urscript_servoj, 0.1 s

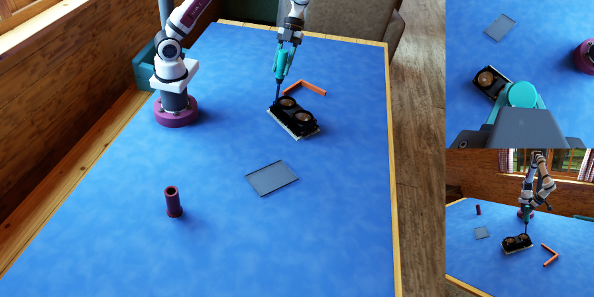R joints -33 35 85 -52 98 110, 364 125 195, -8 -50 -86, -99 17 0, 33. Camera 486 -901 814, -22 67 -71, 95 31 0
servoj([-0.5689, 0.6136, 1.4777, -0.9111, 1.7179, 1.9184])
rq_move(149)

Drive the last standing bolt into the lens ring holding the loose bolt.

servoj([-0.5684, 0.6233, 1.4794, -0.9068, 1.7087, 1.9239])
rq_move(254)
